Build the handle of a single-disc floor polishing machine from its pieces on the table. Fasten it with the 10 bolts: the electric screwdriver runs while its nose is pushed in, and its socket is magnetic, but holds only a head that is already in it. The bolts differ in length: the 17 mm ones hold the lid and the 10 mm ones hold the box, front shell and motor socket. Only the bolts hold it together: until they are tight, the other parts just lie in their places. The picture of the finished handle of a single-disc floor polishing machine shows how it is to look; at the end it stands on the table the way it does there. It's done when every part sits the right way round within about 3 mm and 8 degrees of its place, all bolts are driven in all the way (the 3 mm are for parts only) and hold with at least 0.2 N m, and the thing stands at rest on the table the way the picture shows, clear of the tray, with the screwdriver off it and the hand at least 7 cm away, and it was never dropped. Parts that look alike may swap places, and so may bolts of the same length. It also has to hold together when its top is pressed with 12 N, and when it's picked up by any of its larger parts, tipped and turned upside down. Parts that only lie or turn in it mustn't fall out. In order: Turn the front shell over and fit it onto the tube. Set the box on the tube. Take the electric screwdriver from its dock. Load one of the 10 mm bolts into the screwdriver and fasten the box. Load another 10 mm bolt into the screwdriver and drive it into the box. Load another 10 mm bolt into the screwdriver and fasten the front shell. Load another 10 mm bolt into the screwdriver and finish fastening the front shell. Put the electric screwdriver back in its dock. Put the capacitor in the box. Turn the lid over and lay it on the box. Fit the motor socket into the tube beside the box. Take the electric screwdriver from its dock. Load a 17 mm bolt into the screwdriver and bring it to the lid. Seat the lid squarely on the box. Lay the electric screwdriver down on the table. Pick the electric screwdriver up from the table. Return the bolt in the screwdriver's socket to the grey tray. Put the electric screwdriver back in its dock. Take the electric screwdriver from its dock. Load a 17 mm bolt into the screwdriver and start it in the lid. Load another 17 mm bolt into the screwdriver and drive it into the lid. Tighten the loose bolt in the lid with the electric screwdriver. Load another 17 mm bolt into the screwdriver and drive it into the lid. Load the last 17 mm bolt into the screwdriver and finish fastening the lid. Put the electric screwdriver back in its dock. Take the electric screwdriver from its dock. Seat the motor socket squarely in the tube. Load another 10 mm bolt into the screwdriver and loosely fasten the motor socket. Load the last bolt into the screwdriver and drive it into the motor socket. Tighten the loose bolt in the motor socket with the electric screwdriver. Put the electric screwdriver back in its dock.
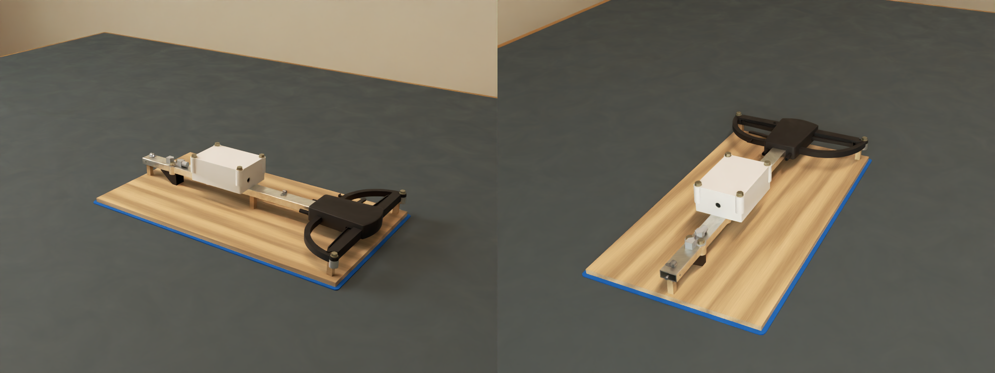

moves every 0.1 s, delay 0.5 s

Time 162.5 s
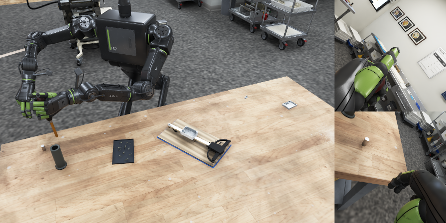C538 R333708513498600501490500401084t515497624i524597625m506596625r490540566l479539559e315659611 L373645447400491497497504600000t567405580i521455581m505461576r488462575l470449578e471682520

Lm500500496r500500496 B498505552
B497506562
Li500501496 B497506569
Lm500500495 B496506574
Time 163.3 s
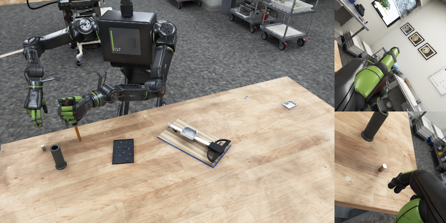C538 R360708491498600500512500401084t515497624i524597625m506596625r490540566l479539559e320659582 L413645436404490475475504597000t567405580i521456580m505461576r488463574l470450578e493682529

B497506567
B498505559
B498504550
B498503539
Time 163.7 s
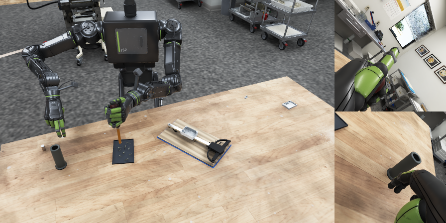C538 R388708477498600500532500405084t515497624i524597625m506596625r490540566l479539559e333659555 L451645433410490457456504590000t567405580i521456580m505462575r488463573l470450578e513682542

B499502526
L500497502 B499502513
hold
Lr500500496
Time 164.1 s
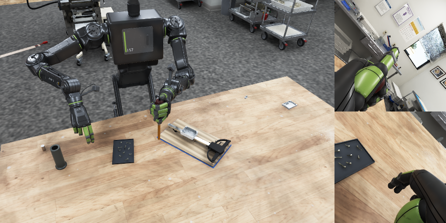C538 R417708469498600500549500413084t515497624i524597625m506596625r490540566l479539559e347659536 L487645438420491440440504580000t567405580i521456580m505462575r488463573l470450578e527682556

hold
hold
Ll500501499
hold
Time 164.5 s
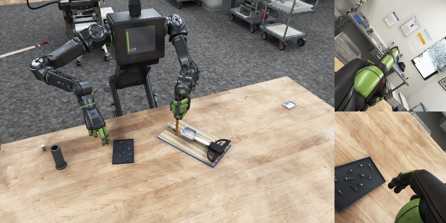C538 R427708468498600499555501416084t515497624i524597625m506596625r490540566l479539559e351659532 L500645441425491435434504575000t567405580i521456580m505462575r488463573l470450578e530682560

hold
hold
Li501501496l501501499
hold
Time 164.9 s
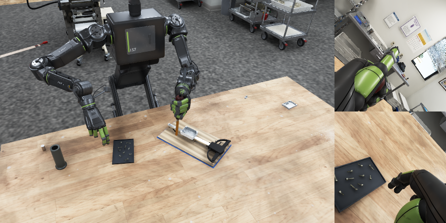C538 R427708468498600499555500416084t515497624i524597625m506596625r490540566l479539559e351659532 L499644441425491435435504575000t567405580i521457580m505462575r488463573l470450578e530682560

hold
Ri499501500m500497500 Li500501496r500500496l500501498
Rt500497500i497504500m499481494 Lm500500495
Rt500493499i494507499m499457477
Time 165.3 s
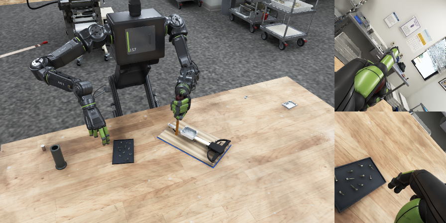C538 R427708468498600499555500416084t515497624i524597625m506596625r490540566l479539559e351659532 L500644441425491435434504575000t567405580i521457580m505462575r488463573l470450578e530682560

Rt500492499i493507499m500457460
Rt500494499m501471461 Lr500500496
Rm501490474
hold
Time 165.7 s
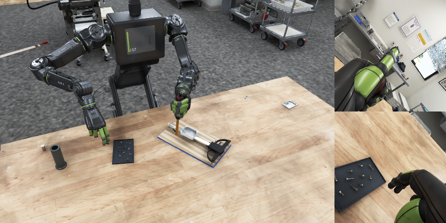C538 R427708468498600499555500416084t515497624i523597625m506594625r490540566l479539559e351659532 L500645441425491435434504575000t567405580i522457579m505462575r488464573l471451577e530682560

Rm500499495
hold
Rm500500499
hold
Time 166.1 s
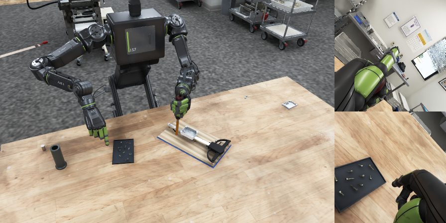C538 R427708468498600499555500416071t515488623i516604624m506544579r490540566l479539559e351659532 L500644441425491435434504575000t567405580i522458579m505463574r489464572l471451577e530682560

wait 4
Rt500503501i500499500 L501498502
R504498500500502500500 L503499507
R509498498500504500500t500508501i500496500 L506500514
R516498496500506499500t500511501i500491500 L511502525
R522498494500508499500t500512499 L516503534
R524499493500510500500t500510495i500495498 L520505540500499500500
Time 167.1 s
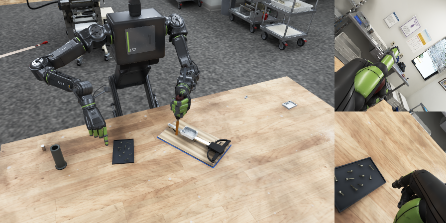C538 R427708468498600499555500416071t515488623i515603625m506544574r490540566l479539559e351659532 L500644441425491435434504575000t567405580i522458579m505463574r489465572l471451577e530682560

R523500493500509500500t500510489i500493489 L520506544
R516503495499507500500t501511484i500489483 L520506546
R509506498499504500500t501510487i501490484 L519506546e526516537
R504507500t501513493i501491492 L517505544499500500500
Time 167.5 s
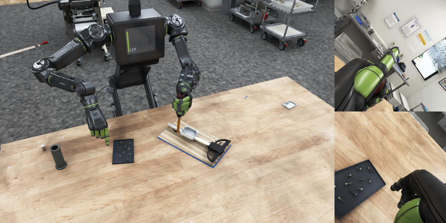C538 R432708466499600500549500413054t515499625i515592627m506544574r490540566l479539559e357663528 L503646449425491435434504575000t567405580i522458579m505463574r489465572l471451577e533689567

R502505500i501490498 L515505540r500500496e522510535
Rt501512499i501488500 L512504531
R500500501t501507499i502488500 L509502521i500501496l500501499
Ri501495500 L505501511
